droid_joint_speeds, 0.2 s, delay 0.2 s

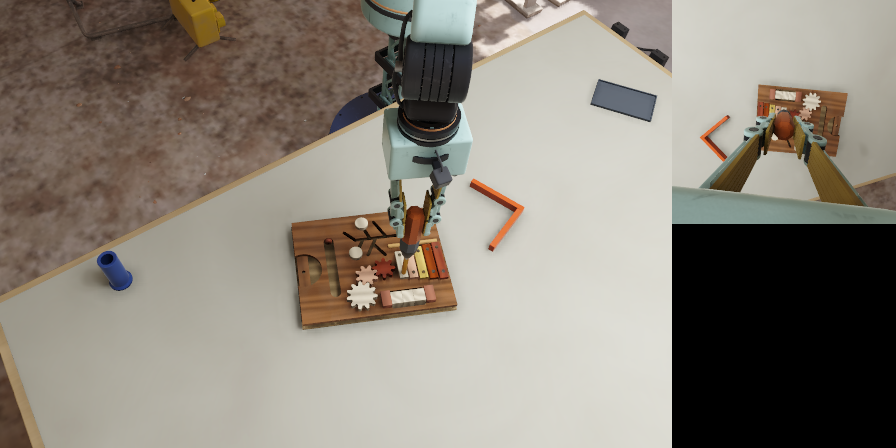R joints 39 51 98 1 29 -12, 673 -517 223, 4 -2 -100, -46 -89 0, 33. Torso joints 295. Base. Camera 1098 -936 1103, -47 29 -83, 54 84 -1

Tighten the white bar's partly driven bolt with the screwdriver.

[0.00, 0.02, -0.01, 0.00, -0.01, 0.00, 1.00, 0.000, 0.000, 0.000, 0.00]
